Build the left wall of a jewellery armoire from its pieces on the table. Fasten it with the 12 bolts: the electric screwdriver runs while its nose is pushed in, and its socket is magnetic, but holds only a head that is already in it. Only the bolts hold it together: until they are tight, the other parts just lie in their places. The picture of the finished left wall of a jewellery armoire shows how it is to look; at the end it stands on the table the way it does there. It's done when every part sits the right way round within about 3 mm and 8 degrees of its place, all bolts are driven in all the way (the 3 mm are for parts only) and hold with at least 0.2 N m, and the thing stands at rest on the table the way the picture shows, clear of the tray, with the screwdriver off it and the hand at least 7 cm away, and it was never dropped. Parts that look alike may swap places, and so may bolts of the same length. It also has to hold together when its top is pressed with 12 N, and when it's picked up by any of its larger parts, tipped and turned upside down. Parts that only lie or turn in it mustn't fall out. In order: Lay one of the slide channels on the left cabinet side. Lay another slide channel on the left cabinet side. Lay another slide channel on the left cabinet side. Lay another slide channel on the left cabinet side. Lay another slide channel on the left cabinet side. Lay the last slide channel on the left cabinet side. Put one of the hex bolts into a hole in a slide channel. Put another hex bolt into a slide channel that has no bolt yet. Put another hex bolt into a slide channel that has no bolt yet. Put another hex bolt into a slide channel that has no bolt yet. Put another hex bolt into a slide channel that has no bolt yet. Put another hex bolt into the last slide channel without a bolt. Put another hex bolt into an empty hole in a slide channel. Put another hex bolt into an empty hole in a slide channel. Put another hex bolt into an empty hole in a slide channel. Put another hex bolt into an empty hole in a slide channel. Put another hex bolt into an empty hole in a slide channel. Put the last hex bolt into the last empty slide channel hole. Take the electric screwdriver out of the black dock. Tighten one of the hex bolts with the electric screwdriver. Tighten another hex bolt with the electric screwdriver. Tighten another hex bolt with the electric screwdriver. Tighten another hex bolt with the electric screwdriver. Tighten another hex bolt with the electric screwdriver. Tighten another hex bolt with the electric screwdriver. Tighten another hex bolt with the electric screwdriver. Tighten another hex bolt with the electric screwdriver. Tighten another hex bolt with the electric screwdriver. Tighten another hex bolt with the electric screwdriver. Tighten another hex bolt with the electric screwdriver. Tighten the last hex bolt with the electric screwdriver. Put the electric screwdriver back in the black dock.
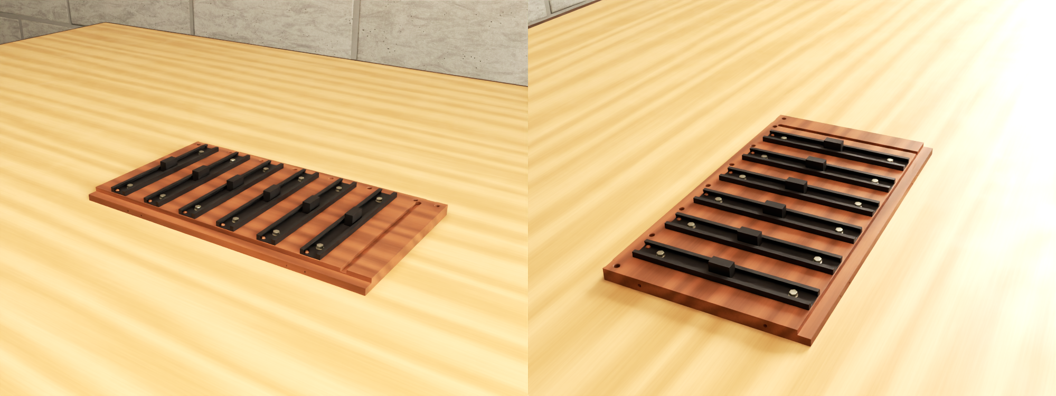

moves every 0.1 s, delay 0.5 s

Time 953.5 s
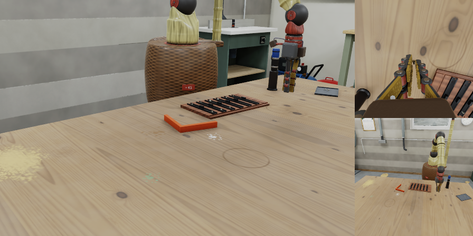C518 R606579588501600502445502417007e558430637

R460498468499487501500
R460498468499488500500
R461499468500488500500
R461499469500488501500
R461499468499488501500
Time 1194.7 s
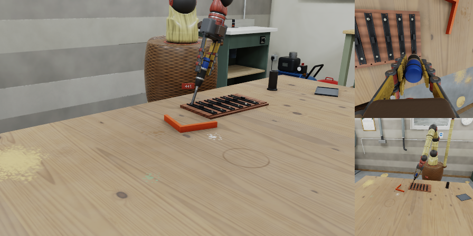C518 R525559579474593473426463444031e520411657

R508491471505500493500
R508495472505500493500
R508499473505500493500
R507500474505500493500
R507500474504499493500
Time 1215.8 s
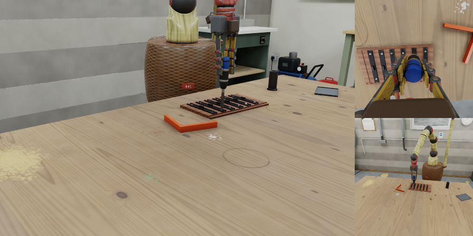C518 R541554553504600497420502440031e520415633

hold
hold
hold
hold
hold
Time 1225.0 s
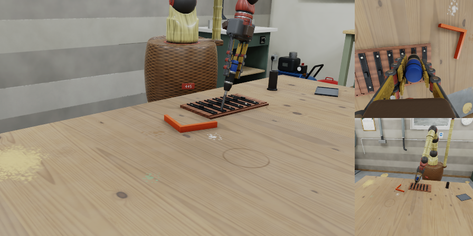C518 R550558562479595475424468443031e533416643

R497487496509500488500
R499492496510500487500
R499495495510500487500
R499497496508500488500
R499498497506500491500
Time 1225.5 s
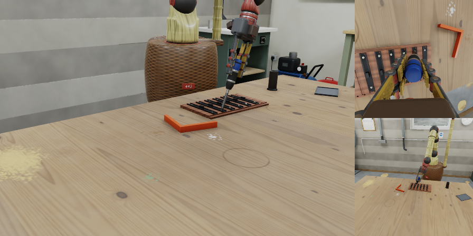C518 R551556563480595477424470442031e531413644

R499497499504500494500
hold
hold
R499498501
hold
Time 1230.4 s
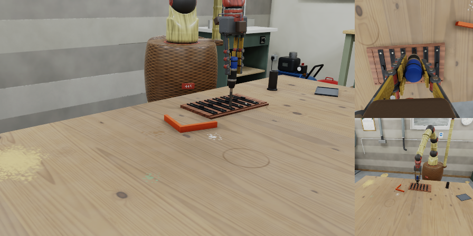C518 R549556562505600496420501440031e524414637

R499503501
hold
R499503502
hold
R498503501
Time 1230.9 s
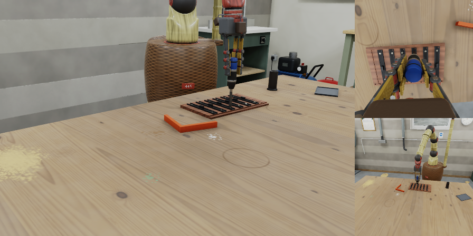C518 R549556562505600495420501440031e524414637

hold
R499503501
hold
hold
hold
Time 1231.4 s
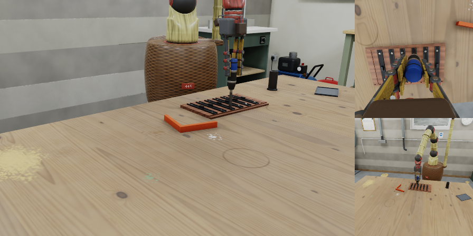C518 R549557562505600495420501440031e524414637

hold
hold
R499502502
hold
hold
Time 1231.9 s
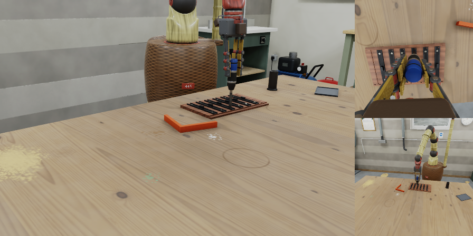C518 R549557562505600496420501440031e524414636

hold
R498503501
hold
hold
hold
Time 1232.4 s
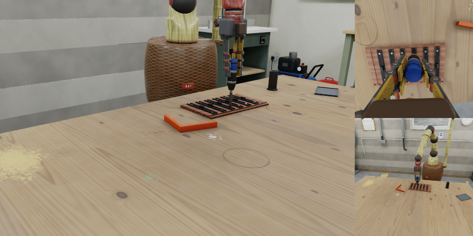C518 R549557562505600495420501440031e524414636

hold
R499502502
hold
hold
R499503502
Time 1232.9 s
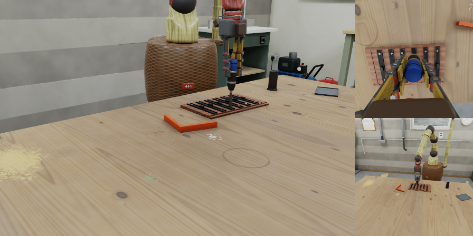C518 R549557562505600496420501440031e524415636

hold
hold
hold
hold
hold
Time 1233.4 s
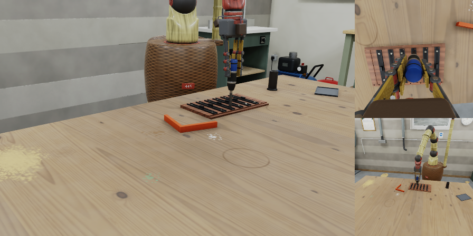C518 R549558562505600495421501439031e524414636

hold
hold
hold
hold
hold
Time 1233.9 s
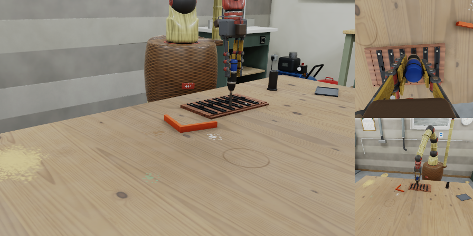C518 R549558562505600495420501440031e524415636

hold
hold
hold
hold
hold
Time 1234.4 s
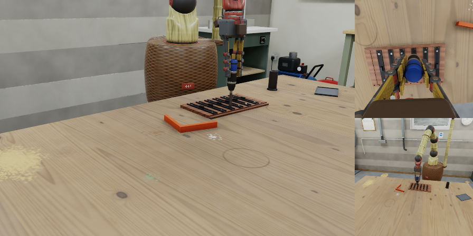C518 R549558562505600495420501440031e524415636

hold
hold
hold
hold
hold
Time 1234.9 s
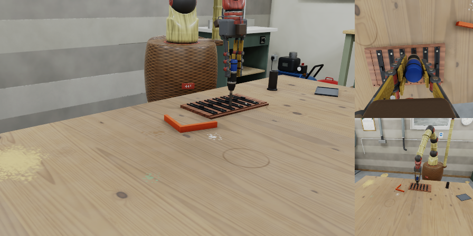C518 R549558562505600495420501440031e524415636

hold
hold
hold
hold
hold
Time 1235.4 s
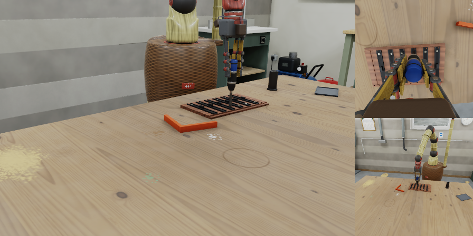C518 R549558562505600495420501440031e524415636

hold
hold
hold
hold
hold
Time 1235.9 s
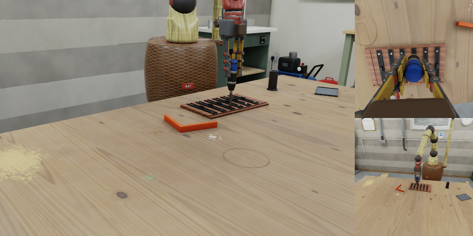C518 R549558562505600495420501440031e524415636

hold
hold
hold
hold
hold
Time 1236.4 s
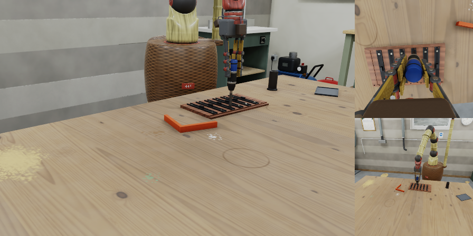C518 R549558562505600495420501440031e524415636

hold
hold
hold
hold
hold
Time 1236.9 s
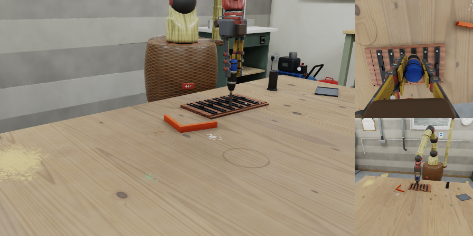C518 R549558562505600495420501440031e524415636

hold
hold
R499502502
R500501503500500500500
R501500504499500502500
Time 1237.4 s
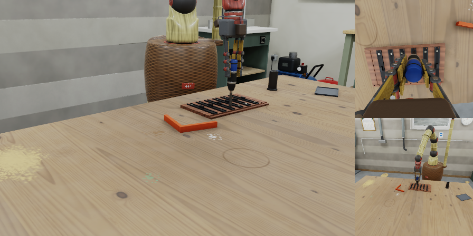C518 R549558562505600495420501440031e524415636

R504500507497500504500
R507500509495500506500
R511500512494500508500
R513501513494500509500
R514502513494500509500
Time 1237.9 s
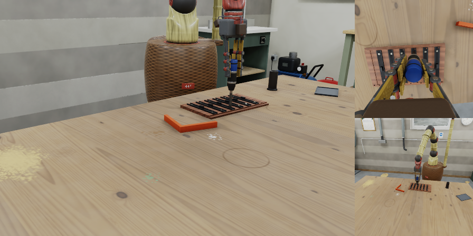C518 R550557562504600495420500440031e525414637

R513503513494500509500
R512503513494500509500
R510501511495500508500
R505497507498500504500
R500493503
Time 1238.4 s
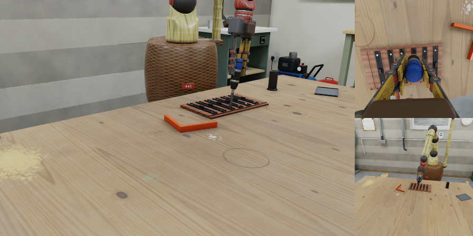C518 R555557566488598482422480441031e532413644

R496489499504500495500
R495486497506500492500
R497487496508500489500
R499490495509500487500
R499494495510500487500
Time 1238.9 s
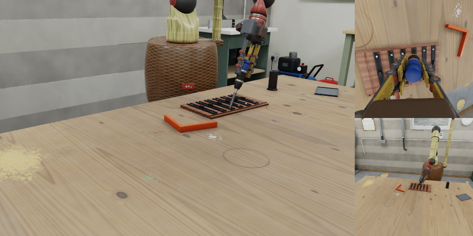C518 R560558571475593472426463444031e538415647

R499496496510500488500
R499498497508500490500
R499498497505500493500
R499499500502500496500
hold
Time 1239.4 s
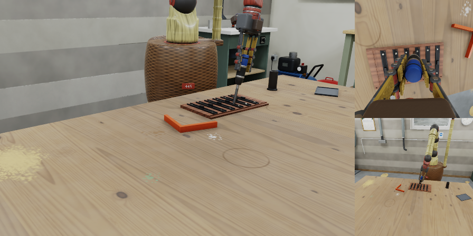C518 R559553568492599485421485440031e530411644

hold
hold
hold
hold
hold
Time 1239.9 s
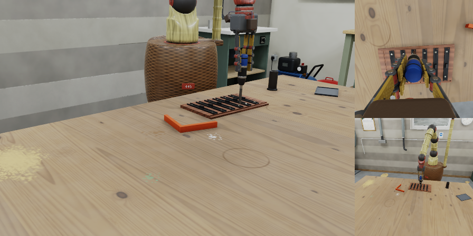C518 R559554566505600496420502440031e527412641

hold
R499497501
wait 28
R499498502
R500498505
R501499508
R501500508
R501502506
R500502503
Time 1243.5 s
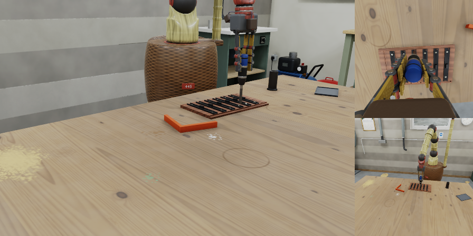C518 R559554567505600495420501440031e527412641

R498501501
R497499500
R496498500
R496498500
R496498500
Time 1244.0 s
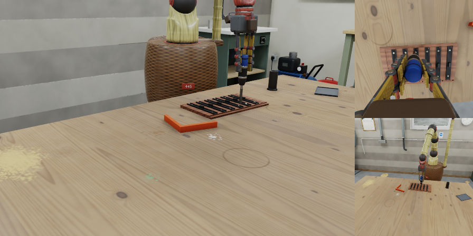C518 R560555570505600495420501440031e528412642

R497499499
R496499499
hold
R497498500
hold
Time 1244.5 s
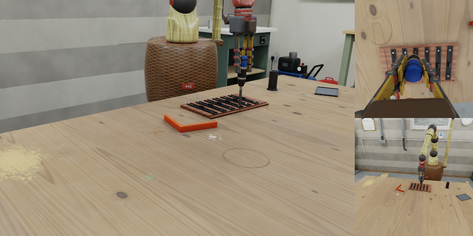C518 R559555569505600496420502440031e527412641

R499499501
hold
R500499501
hold
R499499500
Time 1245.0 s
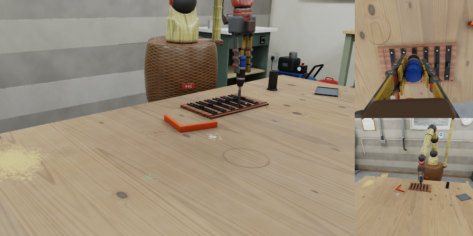C518 R558555569505600495420501440031e527412641

hold
R499500501
R499501501
hold
R498502501
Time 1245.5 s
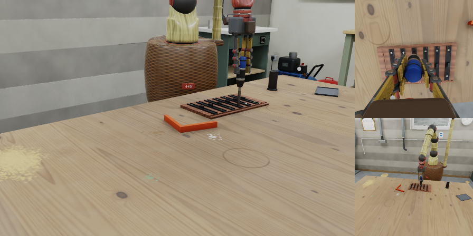C518 R558556569505600495420501440031e527412641

hold
R498502501
R499502501
R499503501
hold
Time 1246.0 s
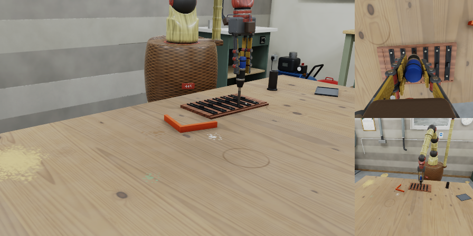C518 R558556569505600496420501440031e527413640

hold
R499503502
hold
hold
hold
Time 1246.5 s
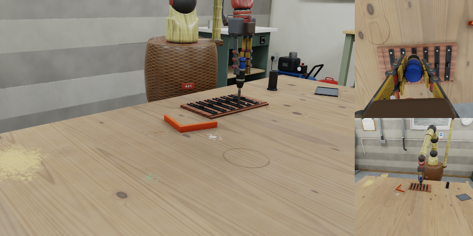C518 R558557568505600496420501440031e527413640

hold
hold
hold
R498503502
hold
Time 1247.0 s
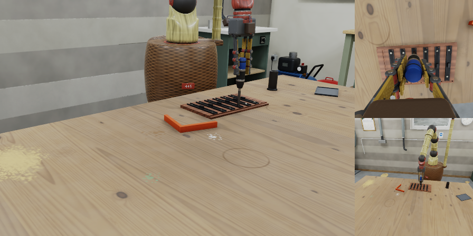C518 R558557569505600496420501440031e528413640

hold
hold
hold
hold
R499503502
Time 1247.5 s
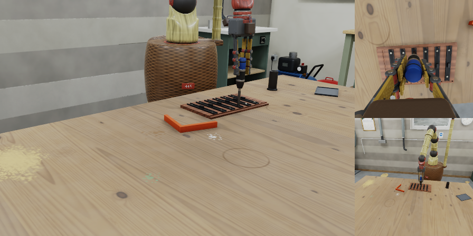C518 R558557569505600495420501439031e528413640

hold
hold
R498502501
hold
hold
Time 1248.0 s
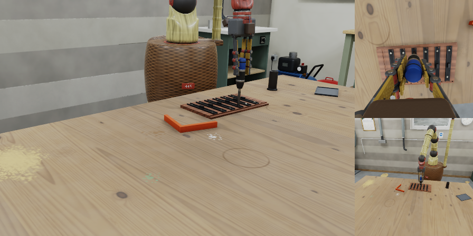C518 R558557569505600495420501440031e528413640

R499502502
hold
hold
hold
hold
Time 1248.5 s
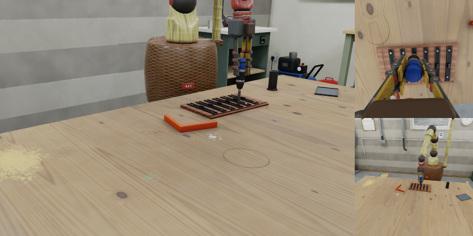C518 R558558568505600496421502439031e528413639

hold
hold
hold
hold
R499502502
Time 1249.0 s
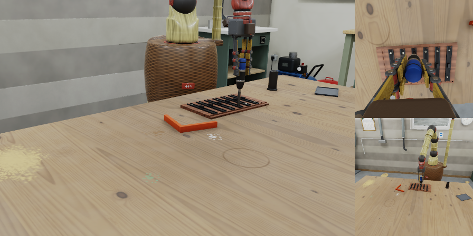C518 R558558568505600496420501439031e528413640

R500501503499501501500
R503500505497501503500
R506499508496500505500
R509499510494499507500
R512500513493499508500
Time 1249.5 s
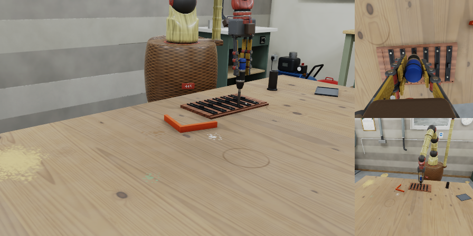C518 R558558568505600496420501440031e528413640

R514501514493500509500
R514502513494500509500
R513502512494500509500
R512502512494500508500
R507499509496500505500
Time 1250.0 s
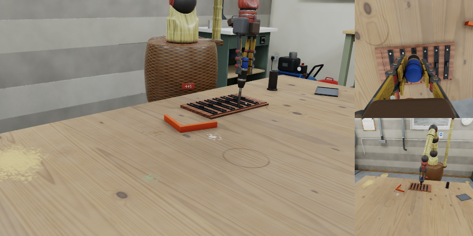C518 R562557571494599487421488440031e533412645

R502495505499500502500
R498491500502500497500
R495487498505500493500
R496486496508500490500
R498488496509500488500
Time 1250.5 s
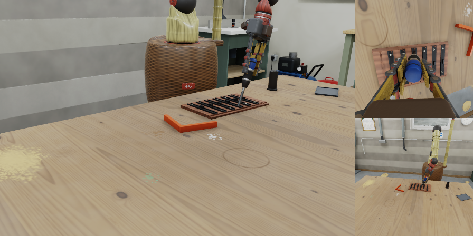C518 R569559577476593473425464444031e542415650

R499492496510500487500
R499495496510500487500
R499497496509500489500
R500499497506500492500
R500499499503500495500
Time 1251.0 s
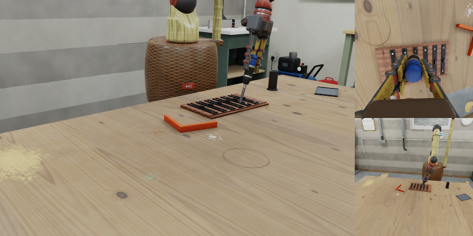C518 R568554576486597480422477441031e536411649

hold
hold
hold
hold
hold
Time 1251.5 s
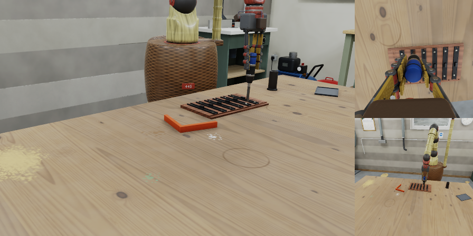C518 R568553573504600495420501440031e531411644

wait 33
R498497501
R495498501
R492500501
R492501501
R493501501
R496501502
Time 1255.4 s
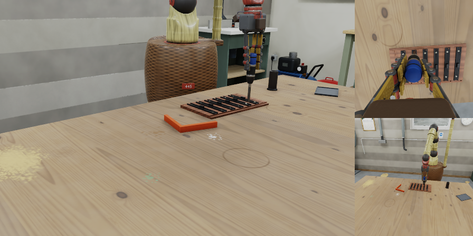C518 R568554574505600495420501440031e531411644

R499501502
R501499503
R501497503
R501497504
R501498503
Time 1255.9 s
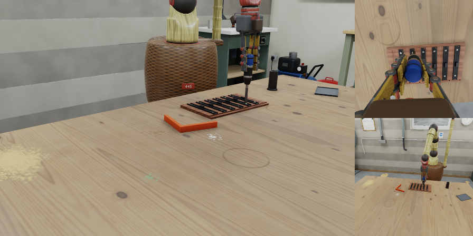C518 R565555574505600495420501440031e530411644

R500498503
R500498503
R500498503
R500498503
hold
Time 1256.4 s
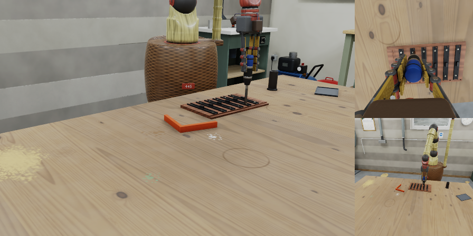C518 R566555575505600495420501440031e530411644

R499499500
hold
R499500499
R499500500
R499501501
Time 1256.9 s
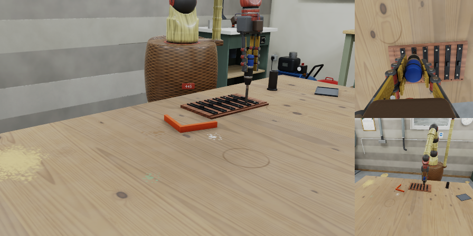C518 R567555576505600495420501440031e531411645

hold
R499502502
hold
R499502502
R499503502
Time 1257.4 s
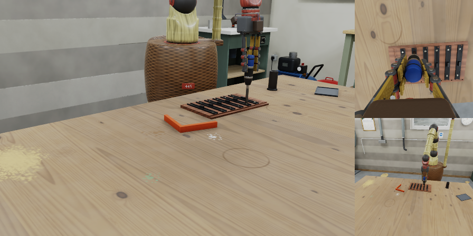C518 R567555575505600496420502440031e531411644

hold
R499503501
hold
R498503501
hold
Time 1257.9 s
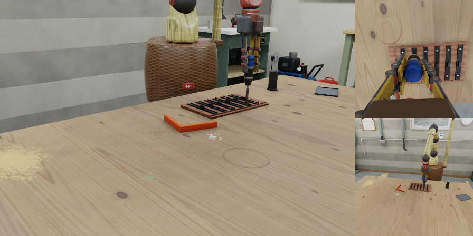C518 R567556576505600495420501440031e531411644

hold
R499502502
hold
R498502501
R498502501
